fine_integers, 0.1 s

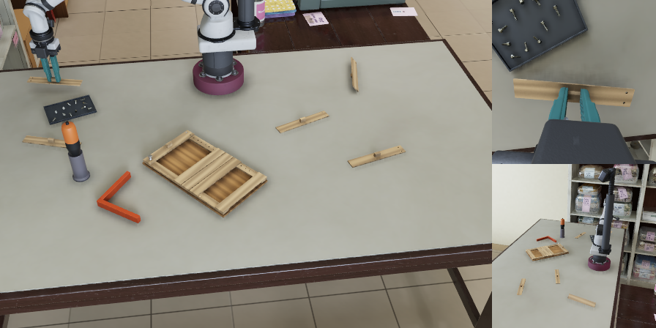R -2 -534 58, -1 0 -100, -23 -97 1, 17. Camera 1654 -99 1130, -73 8 -67, 12 99 -1
-220,-53387,5773,31148,-3631,-113,1665

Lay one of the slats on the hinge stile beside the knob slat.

4708,-52023,7120,30797,-6442,-68,0
